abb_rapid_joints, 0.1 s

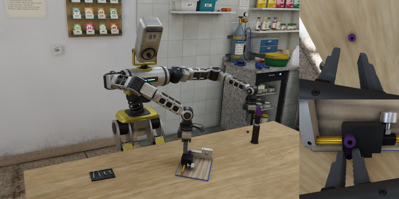R joints 100 -5 -128 64 -61 61 -1, 497 25 70, 0 0 -100, 85 -52 0, 12. L joints 50 87 -64 70 -86 77 -140, 342 618 84, 0 -3 -100, 85 -52 1, 30. Torso joints 378. Base. Camera 1633 -760 779, -85 43 -30, 45 90 1
T_ROB_R: MoveAbsJ [99.6,-4.5,-128.2,63.9,-61.2,61.1,-1.3], vmax, fine, tool0;
T_ROB_R: g_MoveTo 12.1;
T_ROB_L: MoveAbsJ [50.3,87.1,-63.9,70.2,-85.6,77.1,-139.7], vmax, fine, tool0;
T_ROB_L: g_MoveTo 30.1;
Set_torso [378.4];
Set_base [0.0,0.0,0.0];

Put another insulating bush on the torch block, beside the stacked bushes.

T_ROB_R: g_MoveTo 0.2;
T_ROB_L: MoveAbsJ [50.3,86.6,-63.7,68.8,-87.0,77.1,-140.0], vmax, fine, tool0;
